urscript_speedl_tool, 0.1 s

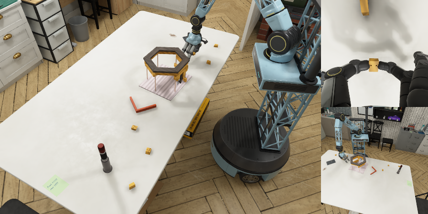R 244 1116 1578, -3 100 -3, -67 -5 -74, 16, tips 0 -23 158, 30 111 168, 0 17 160, -30 111 168. Base. Camera 1154, 0 73 68, 100 0 0

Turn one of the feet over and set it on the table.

speedl(in_tool([0.000, 0.000, 0.062, 0.03, -0.05, -0.19]), a=5)
rq_move(252)
set_thumb([0.000, 0.000, 0.000])
set_index([0.000, 0.000, 0.000])
set_middle([0.000, 0.000, 0.000])
set_ring([0.000, 0.000, 0.000])
set_base([0.000, 0.000, 0.00])
